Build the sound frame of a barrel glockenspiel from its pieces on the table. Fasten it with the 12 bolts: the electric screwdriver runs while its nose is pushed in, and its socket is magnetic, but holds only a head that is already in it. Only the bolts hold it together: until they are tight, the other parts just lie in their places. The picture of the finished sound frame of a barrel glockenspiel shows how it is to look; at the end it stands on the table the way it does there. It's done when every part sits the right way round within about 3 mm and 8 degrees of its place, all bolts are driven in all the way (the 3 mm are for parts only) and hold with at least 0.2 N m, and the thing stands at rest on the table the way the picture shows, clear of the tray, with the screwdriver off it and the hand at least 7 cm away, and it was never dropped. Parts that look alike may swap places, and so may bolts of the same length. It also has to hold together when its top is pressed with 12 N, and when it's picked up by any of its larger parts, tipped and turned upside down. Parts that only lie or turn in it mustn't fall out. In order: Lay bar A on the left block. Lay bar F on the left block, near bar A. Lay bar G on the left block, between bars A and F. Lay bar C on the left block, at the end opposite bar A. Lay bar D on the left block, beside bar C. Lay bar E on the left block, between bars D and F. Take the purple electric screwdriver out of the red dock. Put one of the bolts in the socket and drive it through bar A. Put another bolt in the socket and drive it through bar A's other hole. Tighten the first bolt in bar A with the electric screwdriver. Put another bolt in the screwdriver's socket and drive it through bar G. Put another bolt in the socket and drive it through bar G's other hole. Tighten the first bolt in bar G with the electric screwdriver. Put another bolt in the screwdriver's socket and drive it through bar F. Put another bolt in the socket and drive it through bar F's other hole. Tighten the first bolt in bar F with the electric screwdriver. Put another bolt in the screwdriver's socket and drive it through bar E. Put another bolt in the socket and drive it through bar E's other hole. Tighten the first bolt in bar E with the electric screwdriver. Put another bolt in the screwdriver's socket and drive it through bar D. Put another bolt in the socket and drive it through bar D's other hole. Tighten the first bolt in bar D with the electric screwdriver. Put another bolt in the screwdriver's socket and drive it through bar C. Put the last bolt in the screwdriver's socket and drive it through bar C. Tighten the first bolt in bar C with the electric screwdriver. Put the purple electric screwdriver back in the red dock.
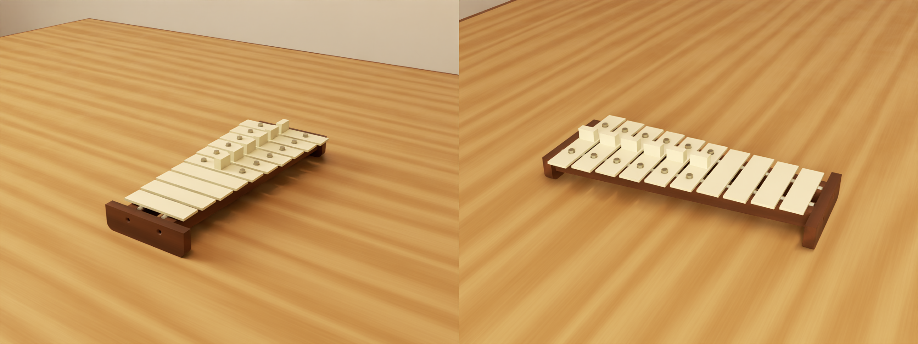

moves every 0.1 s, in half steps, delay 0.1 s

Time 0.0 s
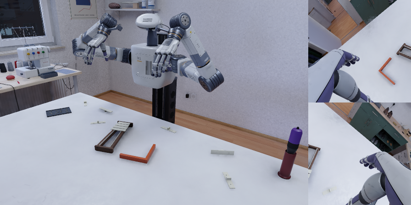C523 R426565551500600500439500421096t515488623i521606624m504606625r487607622l472604602e384557616 L509562488500600500561500580096t515512623i521394624m504394625r487393622l472396602e571580516

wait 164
R500494500 L500494500
R500482500e500482500 L500482500e500482500
R500468500e500466500 L500468500e502466501
R500456500e498454499 L500456500e504454502
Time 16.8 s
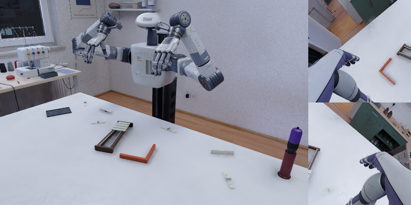C523 R426561551500600500439500421096t515488623i521606624m504606625r487607622l472604602e384553616 L509558487500600500561500580096t515512623i521394624m504394625r487393622l472396602e571576516

R501448503e500448500 L501448503e502448501
R500440500e500440500 L500440500e502440501
R500436500e498434499 L500436500e500436500
R500434500e496432498 L500434500e500434500
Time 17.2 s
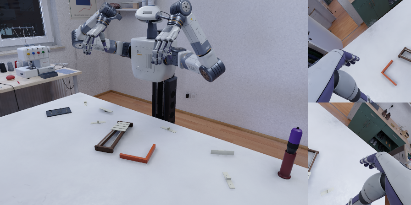C523 R426548551500600500439500421096t515488623i521606624m504606625r487607622l472604602e385541617 L509546488500600500561500580096t515512623i521394624m504394625r487393622l472396602e571564516

R500434500e495430496 L500434500e500432500
R500438500e493436495 L500438500e502438501
R500444500e492440494 L500444500e502444501
R500454500e490450493 L500456500e502454501
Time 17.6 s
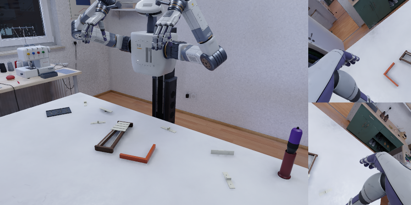C523 R426535551500600500439500421096t515488623i521606624m504606625r487607622l472604602e385528617 L509532488500600500561500580096t515512623i521394624m504394625r487393622l472396602e571550516

R500466500e488462493 L500466500
R500480500e489476491 L501480498
Le496494498
Re493496495 L500500500
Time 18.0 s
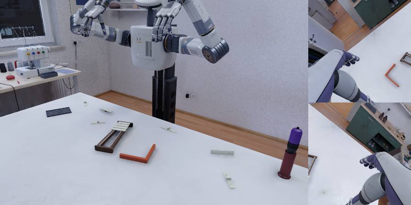C523 R426530552500600500439500421096t515488623i521606624m504606625r487607622l472604602e385523617 L509527488500600500561500580096t515512623i521394624m504394625r487393622l472396602e572545517

Le491506496
hold
hold
R500498500
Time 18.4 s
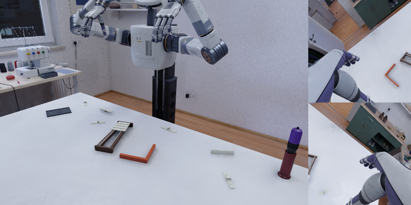C523 R426530551500600500439500421096t515488623i521606624m504606625r487607622l472604602e385523617 L509527488500600500561500580096t515512623i521394624m504394625r487393622l472396602e571546516

hold
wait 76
Li499500500m500513500r500505501
Li496500500m500539491r500528499l501515506
Li495500500m501557468r501560478l505546502
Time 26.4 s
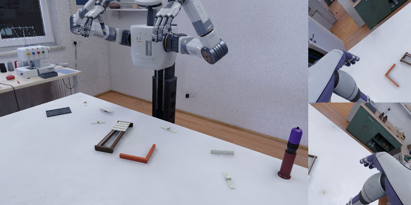C523 R426530551500600500439500421096t515488623i521606624m504606625r487607622l472604602e385523617 L509527488500600500561500580096t515512623i521394624m504401625r487396622l472396602e571545516

Li495500500m502548453r502560452l507564478
Lm502525459r504537447l506549454
Ll503521458
Lm501501492l500501478
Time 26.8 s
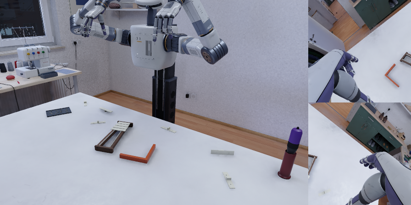C523 R426530551500600500439500421096t515488623i521606624m504606625r487607622l472604602e385523617 L509527488500600500561500580072t515512623i515395624m506456578r490461573l478463574e571545516

Lm500500498r500499497l500499493
Lr500499499l500499497
Ll501500497
L497502501t500493502i500512502
R495506502e494498508 L488512508500504500500t500488502i500517502e509500504
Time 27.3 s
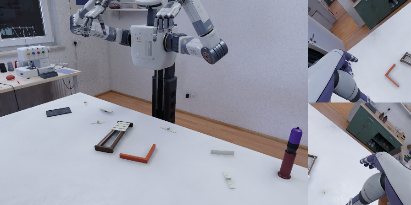C523 R426530551500600500439500421096t515488623i521606624m504606625r487607622l472604602e385523617 L509527488500600500561500580072t515512623i515395624m506456574r490459566l478461560e571545516

R491514505e489498519 L475526517500508500500t500489501i500516501e518498508
R485522509e483496528 L460542531500512500500t500489500i500511500e524500510
R480528511e479494537 L448552538500514500500t500491500i500511500e524500510
R475532513e477494542 L440564542500514500500t500490500i500512500e516504507
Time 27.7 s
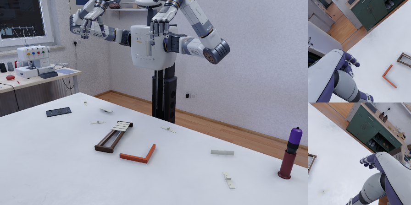C523 R424533553500600500439500421096t515488623i521606624m504606625r487607622l472604602e381522622 L502534492500600500566500575048t515498625i515414625m506456574r490459566l479461560e575545518

R475536513e477498542 L439572545500514500500t500489500i500511500
R475536513e479498543 L437576544502514501500t500491500i500512500
R473538512e481498544 L435576544502514501500t500491500i500506500
R475538513e483500543 L435574544501514503500t500491500i500506500
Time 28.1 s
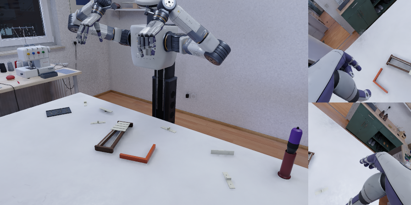C523 R418541555500600500439500421096t515488623i521606624m504606625r487607622l472604602e377521632 L489550502501600500573500568029t515487625i515428626m506457574r490459566l479461560e573550517

R474538515 L435572544499514502500t500490500
R476536516 L436570542500512500500t500500499i500504499
R474536515 L434572541500512500500t500491498i501512497m500500498r500500498l500500499
R473538512 L436572542500512500500t501481495i503521494m500500497r500500497l501500497
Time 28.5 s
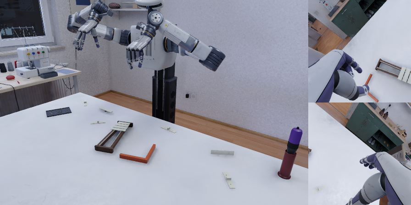C523 R413549558500600500439500421096t515488623i521606624m504606625r487607622l472604602e373525638 L475565511500600500580500561019t515479624i515433625m506457574r490459566l479461560e565557515

R473538512 L438570543500512500500t502471491i504527489m500500497
R474538515 L438572543500512500500i503519492m500500497r500500497
R474536515 L438574543499512502500t499511503i497482505m500500502r500500502l500500502
R474536515 L437578544499512502500t499512504l500500502
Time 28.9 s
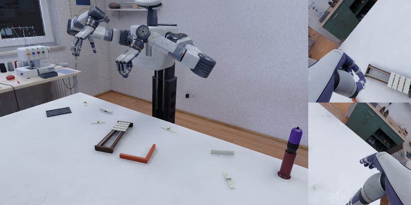C523 R407558561500600500439500421096t515488623i521606624m504606625r487607622l472604602e370531645 L461581520501600500585500553000t515461620i518451620m506456571r490460563l479461557e555566514

R475536511e491516531 L439574545500512500500m500500502r500500502
R475538511 L437574544502512501500t500506502m500500501r500500501l500500501
R473538512 L438574543502512501500m500500501
R473540512e491534526 L439578543500512500500
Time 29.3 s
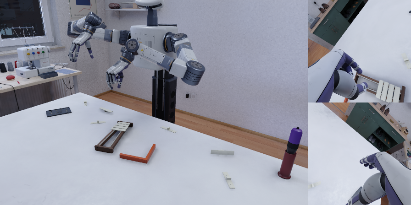C523 R402565564500600500439500421096t515488623i521606624m504606625r487607622l472604602e368535651 L447597529500600501589499545014t515473624i515433625m506456574r490460566l479461559e543575515

R473540512 L439580545499512502500
R473538512 L439580545499512502500
R475538513 L439582543500514500500
R475538513 L440582542500514500500
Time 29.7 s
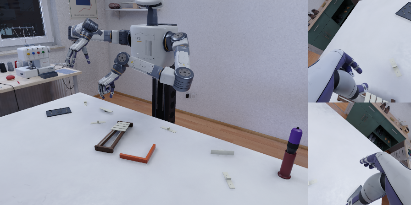C523 R396574566500600500439500421096t515488623i521606624m504606625r487607622l472604602e367541657 L434614539501600501593499537014t515474625i515433625m506456574r490460566l479461559e532584520

R475538513 L443582540499514502500
R477532512 L452574534499512502500
R482526512 L462564527499510502500
R488518508 L472552518499510502500
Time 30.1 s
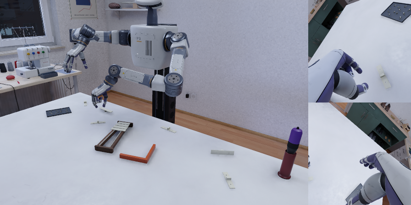C523 R391582569500600500439500421096t515488623i521606624m504606625r487607622l472604602e366545663 L422631547501600500596499527014t515474625i515433625m506456574r490460566l479461559e523592526

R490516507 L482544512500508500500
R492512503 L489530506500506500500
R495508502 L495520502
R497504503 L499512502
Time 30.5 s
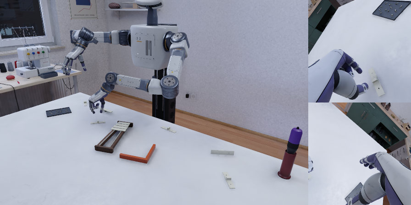C523 R389585570500600500439500421096t515488623i521606624m504606625r487607622l472604602e366546665 L419639549501600500598499522014t515474625i515433625m506456574r490460566l479461559e521595529

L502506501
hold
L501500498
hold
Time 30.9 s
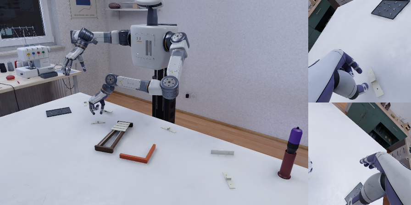C523 R388585571500600500439500421096t515488623i521606624m504606625r487607622l472604602e366546665 L419641549500600500598500522014t515474625i515433625m506456574r490460566l479461559e522595529

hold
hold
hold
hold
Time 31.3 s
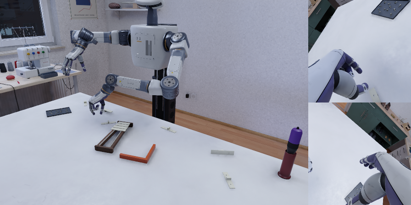C523 R388585571500600500439500421096t515488623i521606624m504606625r487607622l472604602e366546665 L419641549500600500598500522014t515474625i515433625m506456574r490460566l479461559e522595529

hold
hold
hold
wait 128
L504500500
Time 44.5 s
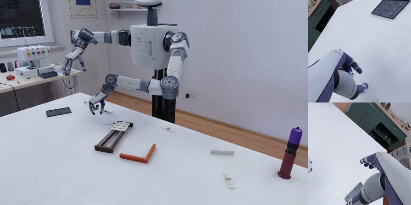C523 R388585571500600500439500421096t515488623i521606624m504606625r487607622l472604602e366546665 L419641549500600500598500522014t515474625i515433625m506456574r490460566l479461559e522595529

L517498501
L535496500500498500500
L553496499
L564498499500496500500
